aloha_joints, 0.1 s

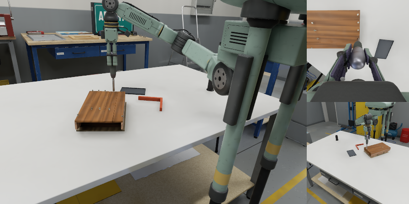R joints 18 96 -66 78 91 -115 0, 761 188 225, -1 -1 -100, 87 -49 0, 33. Torso joints 610. Base. Camera -174 598 460, 75 -53 -40, -56 -83 5
[0.314, 1.678, -1.155, 1.357, 1.594, -2.010, 0.007, 0.28, 0.610, 0.000, 0.000, 0.000]

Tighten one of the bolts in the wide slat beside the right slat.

[0.310, 1.680, -1.154, 1.348, 1.594, -2.011, 0.002, 0.12, 0.609, 0.000, 0.000, 0.000]
